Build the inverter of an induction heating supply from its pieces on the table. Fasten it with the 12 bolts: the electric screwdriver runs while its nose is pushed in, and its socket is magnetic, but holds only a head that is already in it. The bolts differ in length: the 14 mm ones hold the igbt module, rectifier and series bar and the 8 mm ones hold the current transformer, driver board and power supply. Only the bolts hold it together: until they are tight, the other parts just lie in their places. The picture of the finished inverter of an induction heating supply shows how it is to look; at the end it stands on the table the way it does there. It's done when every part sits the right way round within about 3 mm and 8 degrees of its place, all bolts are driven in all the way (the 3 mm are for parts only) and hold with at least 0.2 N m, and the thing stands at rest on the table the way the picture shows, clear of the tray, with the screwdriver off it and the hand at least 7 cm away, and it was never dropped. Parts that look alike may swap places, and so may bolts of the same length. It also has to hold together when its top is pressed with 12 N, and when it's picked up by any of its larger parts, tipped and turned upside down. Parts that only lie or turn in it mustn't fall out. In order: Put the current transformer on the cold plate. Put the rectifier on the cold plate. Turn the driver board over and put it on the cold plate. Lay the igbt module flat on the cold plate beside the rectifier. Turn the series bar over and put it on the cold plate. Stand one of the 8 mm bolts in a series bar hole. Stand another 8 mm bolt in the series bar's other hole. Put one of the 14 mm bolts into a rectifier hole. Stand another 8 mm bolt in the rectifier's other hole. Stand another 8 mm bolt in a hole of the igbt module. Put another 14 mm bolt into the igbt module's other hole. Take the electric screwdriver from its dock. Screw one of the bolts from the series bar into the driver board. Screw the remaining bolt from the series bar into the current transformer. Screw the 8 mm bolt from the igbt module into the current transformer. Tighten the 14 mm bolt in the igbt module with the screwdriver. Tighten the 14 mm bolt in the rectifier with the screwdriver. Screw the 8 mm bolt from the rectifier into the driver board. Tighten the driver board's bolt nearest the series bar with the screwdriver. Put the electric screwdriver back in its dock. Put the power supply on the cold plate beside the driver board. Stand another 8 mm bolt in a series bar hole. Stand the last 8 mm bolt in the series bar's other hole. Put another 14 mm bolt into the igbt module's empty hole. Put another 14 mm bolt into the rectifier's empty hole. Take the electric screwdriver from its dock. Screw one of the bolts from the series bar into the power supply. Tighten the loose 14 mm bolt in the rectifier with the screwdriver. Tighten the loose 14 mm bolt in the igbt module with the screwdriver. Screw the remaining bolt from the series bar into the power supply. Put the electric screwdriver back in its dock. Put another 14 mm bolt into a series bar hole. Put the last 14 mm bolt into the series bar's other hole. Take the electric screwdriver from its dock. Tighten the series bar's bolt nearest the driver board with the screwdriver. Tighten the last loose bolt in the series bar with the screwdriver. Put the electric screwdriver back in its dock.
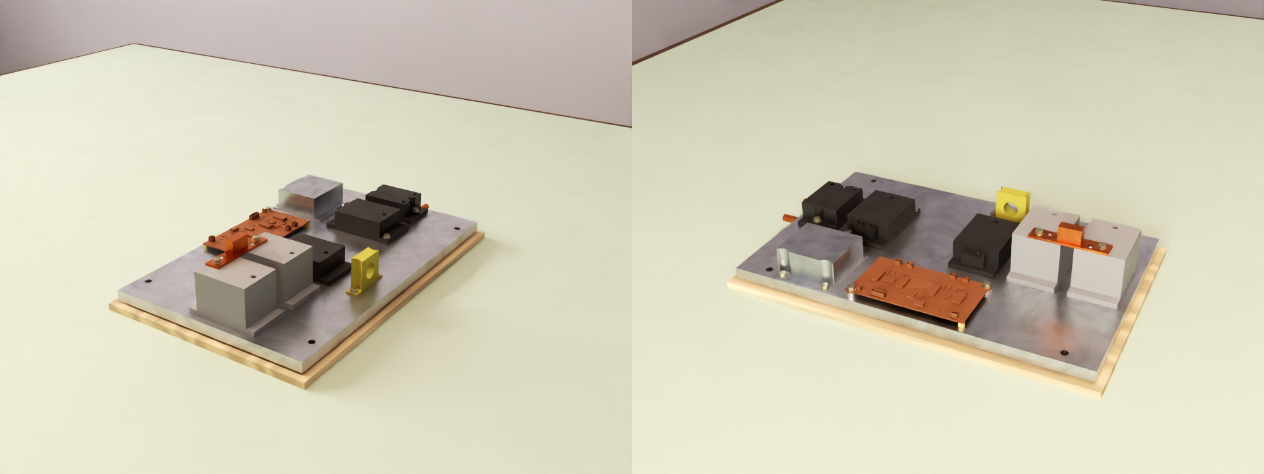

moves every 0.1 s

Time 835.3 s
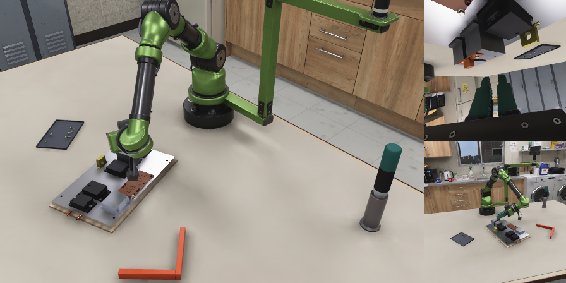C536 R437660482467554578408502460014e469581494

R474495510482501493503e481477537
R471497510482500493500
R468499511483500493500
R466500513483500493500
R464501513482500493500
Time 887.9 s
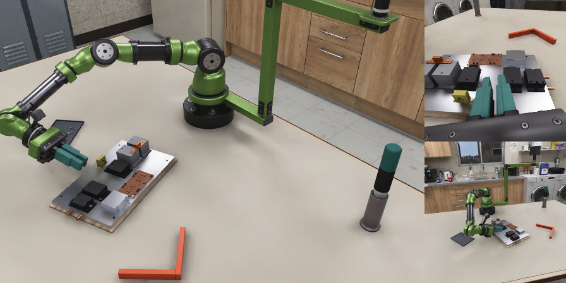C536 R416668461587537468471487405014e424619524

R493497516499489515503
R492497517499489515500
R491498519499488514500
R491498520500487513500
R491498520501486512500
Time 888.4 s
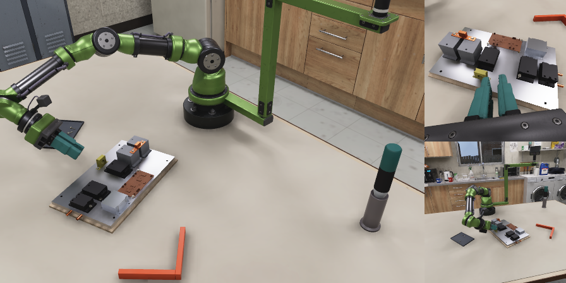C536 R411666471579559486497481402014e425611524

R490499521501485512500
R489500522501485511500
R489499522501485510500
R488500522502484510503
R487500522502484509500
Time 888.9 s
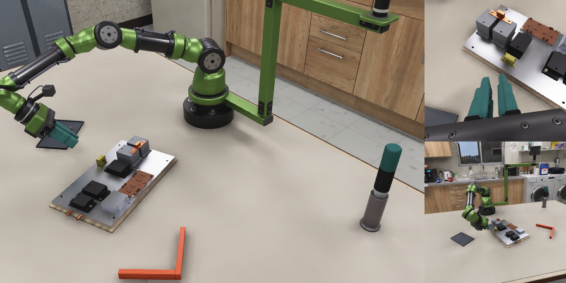C536 R405666483567574509528485405014e428605522

R486501523503483508504
R485501523504483507500
R485501522504483506500
R485501522504483506500
R484502522505483505500
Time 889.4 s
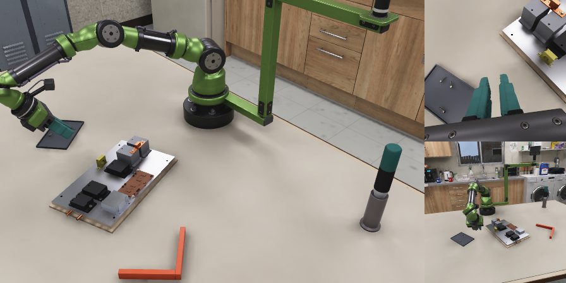C536 R397666495551580532558496418018e429603520

R483502520506483504500
R483503519506483503505
R483503519507483503500
R483504519507483502500
R482504517508483501500
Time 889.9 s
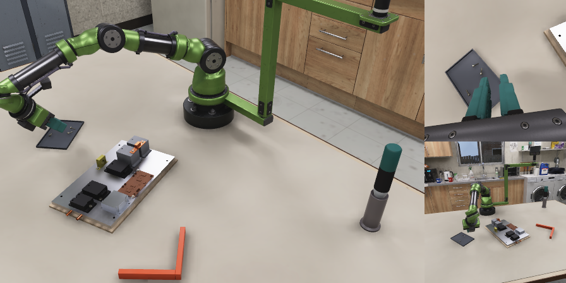C536 R387668506533576556580508441018e431604516

R483504516509483500505
R484504515509484500505e500507495
R485505514509484499505
R485505512510484499505
R486506511511485498497
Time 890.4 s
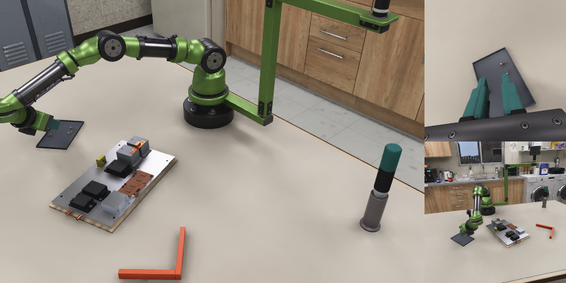C536 R379671513514564575594515469023e431608512

R486509511512486497500
R487511510511487497500
R490514509510489497500
R493515506507492498500
R497514503504496499500
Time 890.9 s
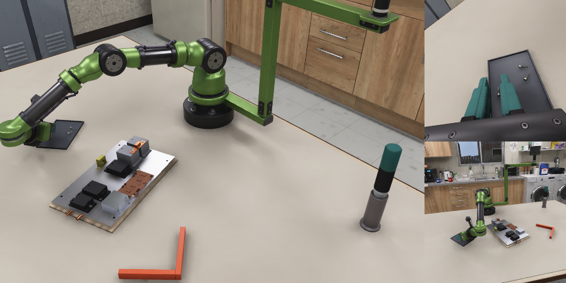C536 R373677517502550587599513491020e431616508

R499511501
R500506500
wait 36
R500500500500500500491
hold
hold
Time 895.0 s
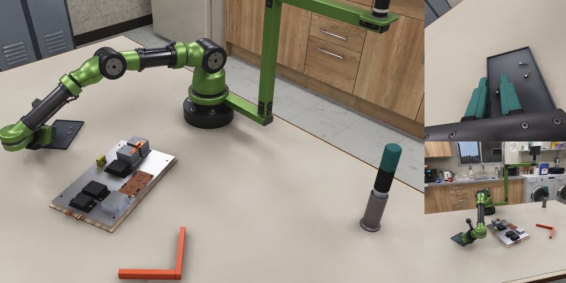C536 R374679518502549587599513491020e431619508

hold
hold
hold
R500501500
R500504500
R500506500
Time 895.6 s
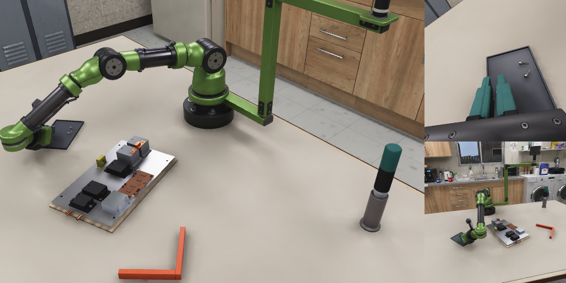C536 R374680518502549587599513491011e431619508

R500504500
hold
hold
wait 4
R500500500500501500489
hold
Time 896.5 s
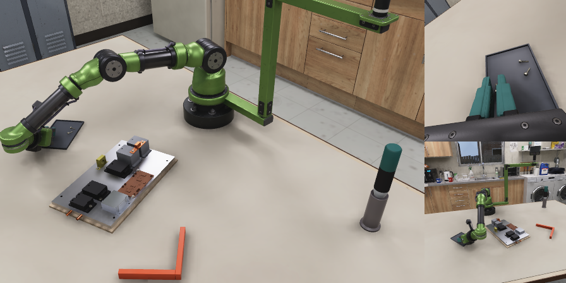C536 R373681518502549587599513490011e431620507

hold
hold
hold
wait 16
R500496499499499499500
R501487498498498498500
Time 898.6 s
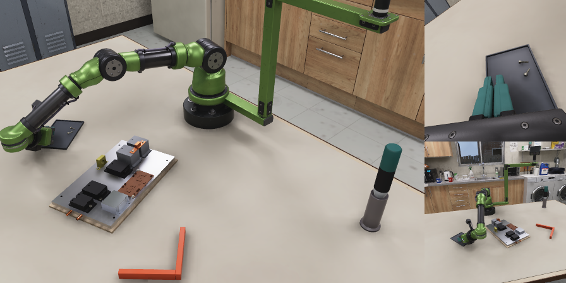C536 R374680517502550587599512491006e431620507

R503482493495496497500
R506482487492493495500
R508485483490491493500e504470511
R509489481488490492500
R510492479488490492500
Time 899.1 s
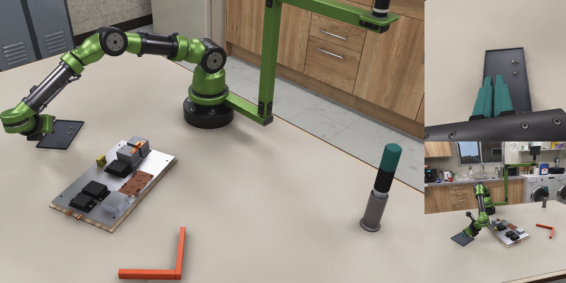C536 R377672509496564577600500505006e433605512

R511493477488490492500
R511494475487490491500
R512495474487490491500
R513496472488490492500
R514497471488490492500
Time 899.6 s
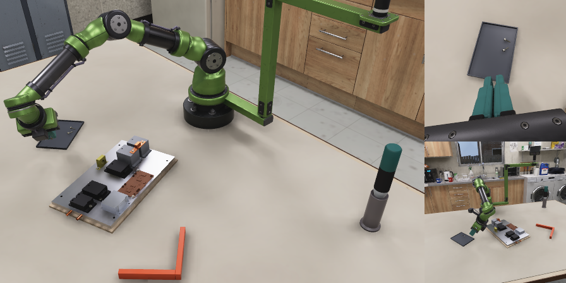C536 R384669495494580559596488525006e435596515

R514497470488490492500
R514497469487490492500
R515498468487490492500e499497506
R515498468488490492500
R515499468488489491500
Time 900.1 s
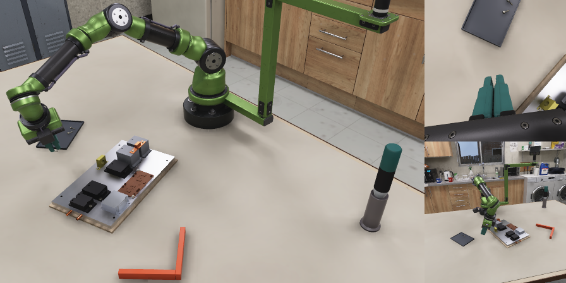C536 R392668478498592539587482546006e436593517

R514499468487489491500
R514500469487490492500
R514500470488490492500
R514501470488490492500
R513501470487490492500
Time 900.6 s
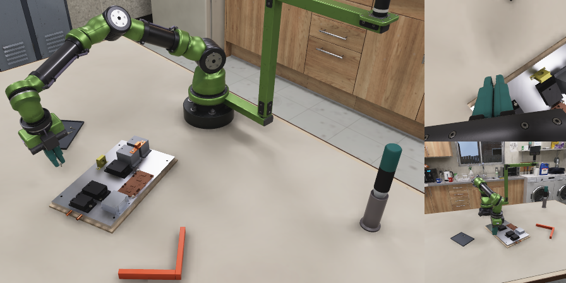C536 R400668462508598517573483566006e435595517

R512502473487490492500
R512502475488490492500e492512502
R511503477488490492500
R510504478487490491500
R509505479487490492500
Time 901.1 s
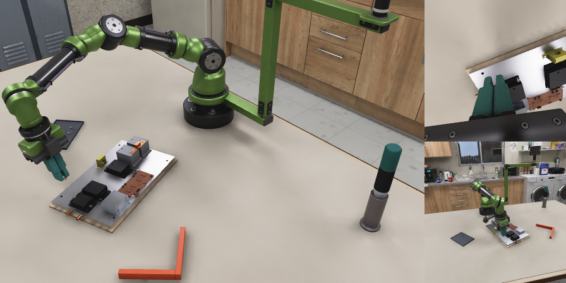C536 R406670449522598497557490582006e432601517

R509507480488490492500
R508509483490491493500
R508512487492493494500
R507512492494496497500
R504511496
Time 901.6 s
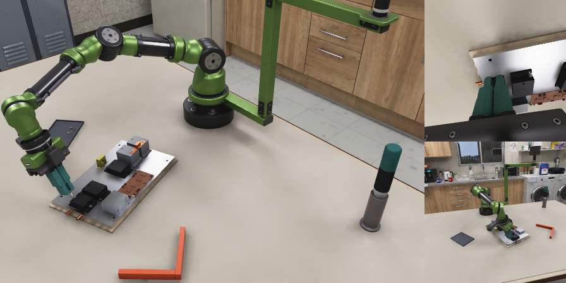C536 R410675442532594486545498589006e429609516

R502507498
R501503499500500500500
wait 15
R501500500
R501501500
R501501500
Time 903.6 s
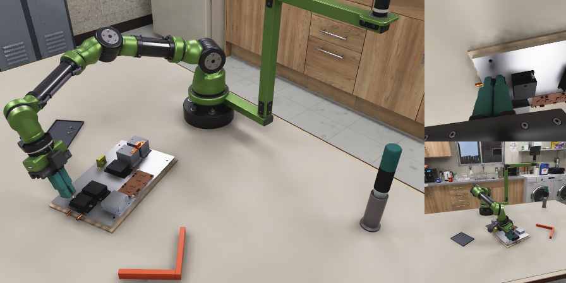C536 R410677441532594486545498589006e429609517

R501501500
R501503500
R500505499
R500506500
R500506500
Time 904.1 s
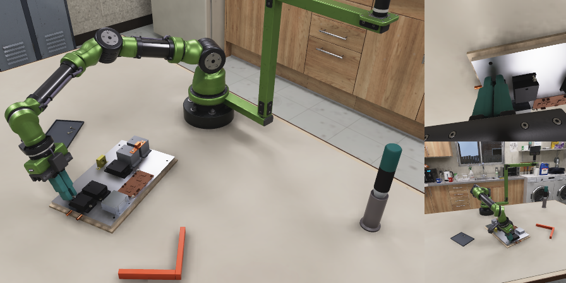C536 R411679441532594486545498589006e428610516

R500504500
hold
R500501500
hold
hold
hold
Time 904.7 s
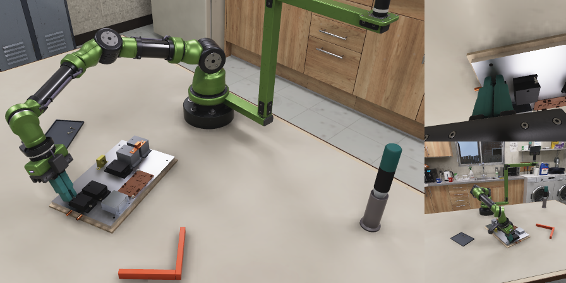C536 R411679441532594486545498589006e428611516

hold
hold
hold
hold
hold
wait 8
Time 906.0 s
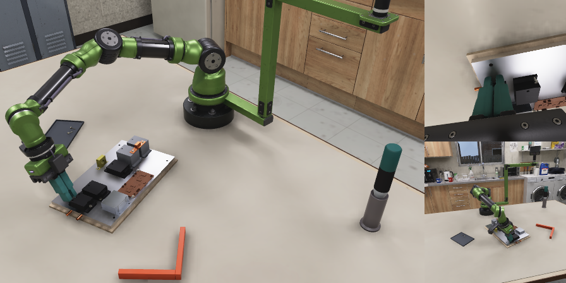C536 R411679441532594486545498589006e428611516

hold
hold
hold
hold
hold
hold
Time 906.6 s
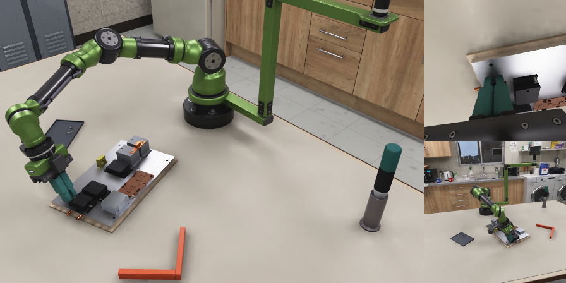C536 R411679441532593486545498589006e428611516

hold
hold
hold
hold
hold
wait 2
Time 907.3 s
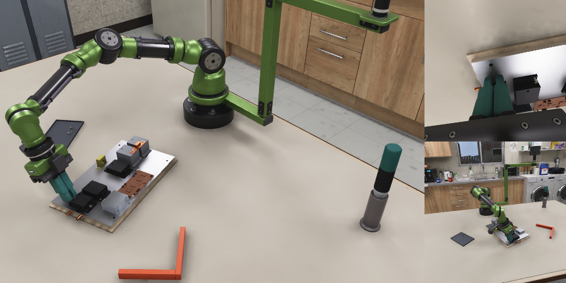C536 R411679441532593486545498589006e428611516

hold
hold
hold
hold
hold
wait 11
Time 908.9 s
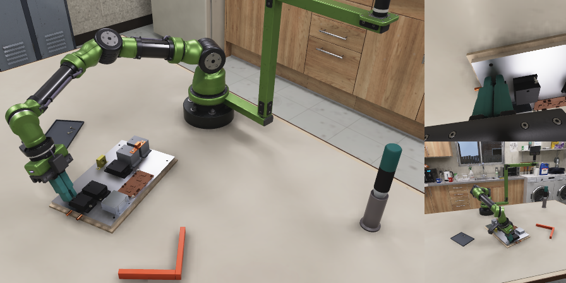C536 R411679441532593486545498589006e428611516

hold
hold
hold
hold
hold
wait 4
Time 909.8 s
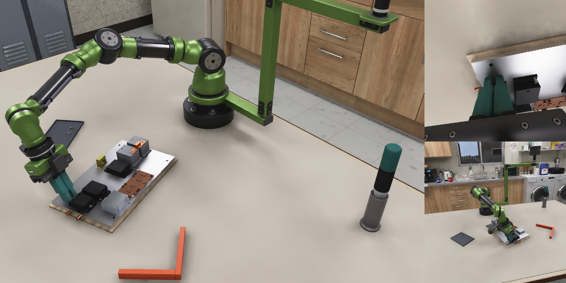C536 R411679441532593486545498589006e428611516

hold
hold
hold
hold
hold
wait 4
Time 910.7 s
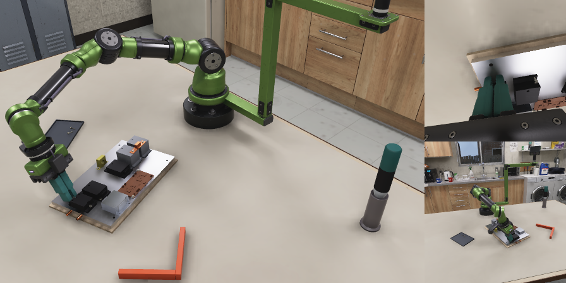C536 R411679441532593486545498589006e428611516

hold
hold
hold
hold
hold
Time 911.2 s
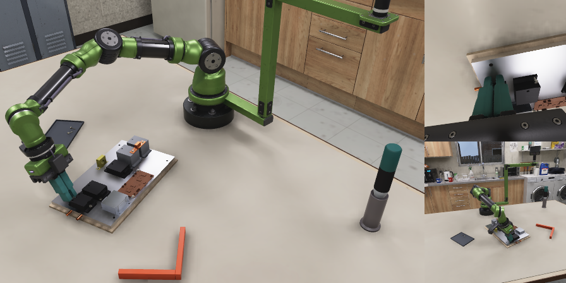C536 R411679441532593486545498589006e428611516

hold
hold
hold
hold
hold
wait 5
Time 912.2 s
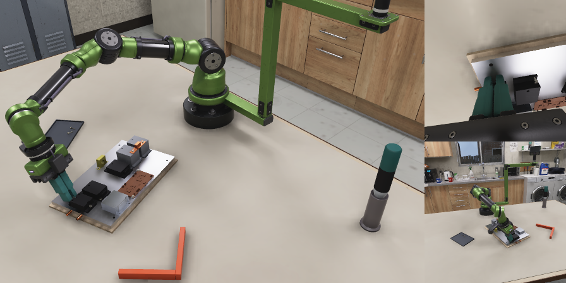C536 R411679441532594486545498589006e428611516

hold
hold
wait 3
R500500500500500500514
R500500500500500500505
hold
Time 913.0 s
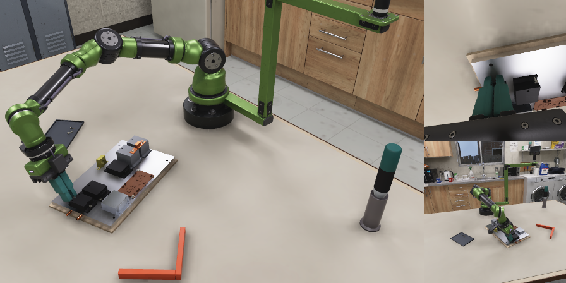C536 R411679441533593486545498589006e428611516

hold
R500499500
R500489502
R500477504501501500500
R504466503502504499500
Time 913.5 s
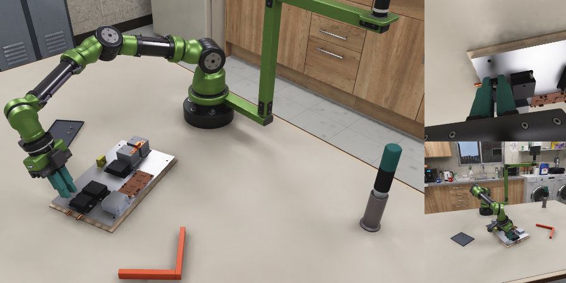C536 R410675442532594486546498589011e429608517

R510459502503508498500
R518457500504513498505e508474508
R525458499506515498506
R528465498506516498500
R529471497506517498503
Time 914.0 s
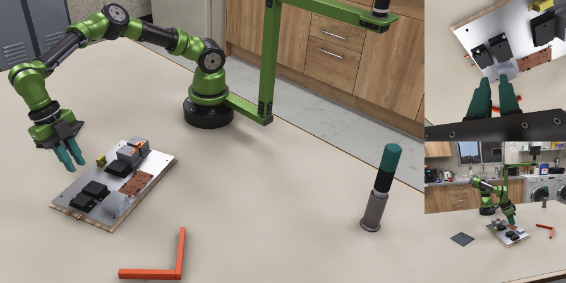C536 R421653442532594486565489576017e434594521

R529477497506518497500
R530480497506517497503
R532481497506517497500
R534482497506517497504
R536483497507517497500
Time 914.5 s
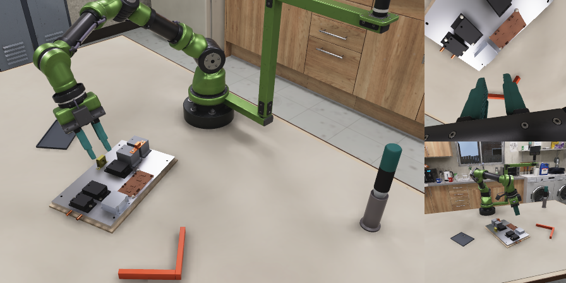C536 R437642440532594486584479549027e441583523

R537484496507517498503e514485500
R539484496506517498500
R540485496506517497503
R542486496506518497500
R543487496506518497503
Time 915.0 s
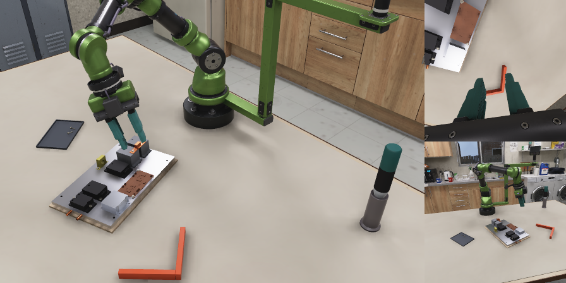C536 R459634438531594487594471517033e450574523

R544488496506517497500
R544488496506517498504
R545489496506517498500
R546490496506517497503
R546491496506517497500
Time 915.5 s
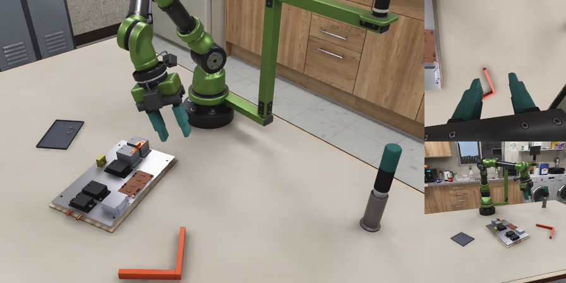C536 R483628436531594487593467483043e462567521

R545492495506518497503
R546492496506518497500
R546492497506517497504e517497492
R546493497506517498500
R546494496506517498503
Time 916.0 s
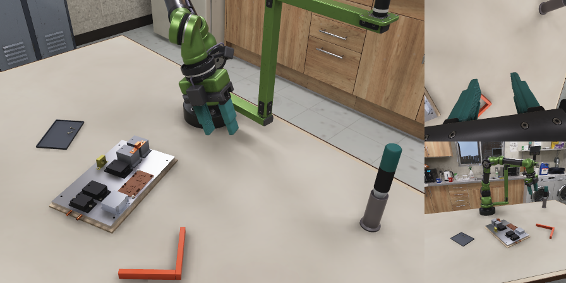C536 R508624434531594488581467451050e473564517

R545495495506517497500
R544495495506518497503
R543496496506518498500
R543497496506517498500
R541498497506517497500
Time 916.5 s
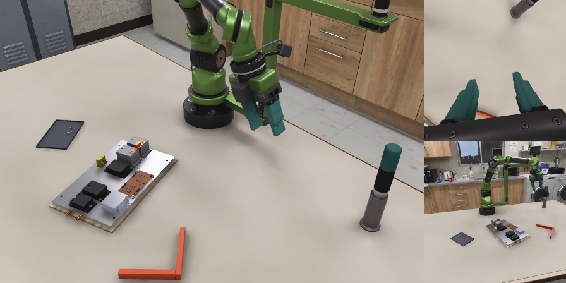C536 R531622432531594489559472424056e483565510

R540499497506518497500
R538500497506518497500
R537500497506517498505
R536500498506517498500
R535500498505517497500
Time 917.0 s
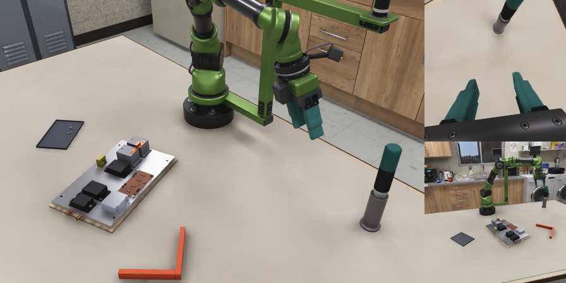C536 R552621431531594490530480407056e493568503

R533501498505518497500
R531503497506518498505
R530503498506517498497
R528504498506517497500
R528506497506517497500
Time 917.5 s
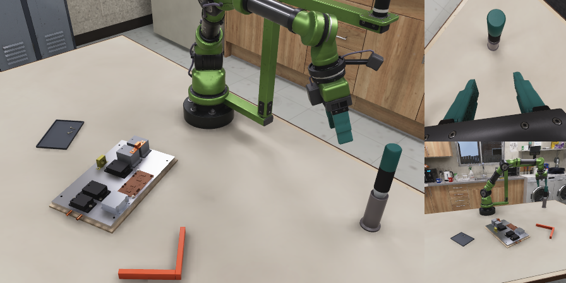C536 R569623429532594490497490401058e503572498

R529509497506517498500e517513488
R528512497505516498500
R525514497504515498500e512514488
R520515497503510498500
R514514497502505499500e504512489
